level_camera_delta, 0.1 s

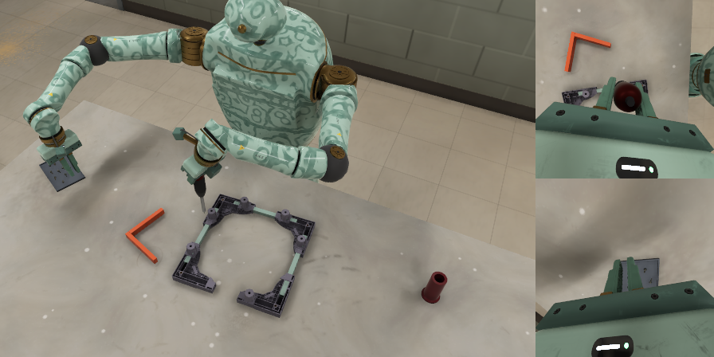R -607 1069 993, 14 99 -7, -69 5 -72, 10. L -191 926 841, -33 90 28, 65 0 76, 32. Base. Camera 1134, 0 74 67, 100 0 0

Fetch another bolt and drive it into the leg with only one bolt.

R457512510506505512500 L500499500500500500490
